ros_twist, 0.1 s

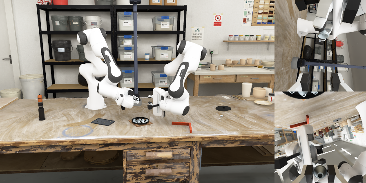R 477 -22 178, -11 93 -36, -95 1 31, 22. L 477 71 179, -68 -73 7, 14 -4 99, 34. Camera 2013 -113 618, -97 6 -24, 6 100 0

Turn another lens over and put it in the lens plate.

right_twist: {linear: {x: -0.015, y: -0.034, z: -0.023}, angular: {x: -0.53, y: 0.07, z: 0.16}}
right_gripper: {position: 0.017}
left_twist: {linear: {x: -0.020, y: 0.233, z: -0.032}, angular: {x: 0.61, y: -0.07, z: 0.08}}
left_gripper: {position: 0.034}
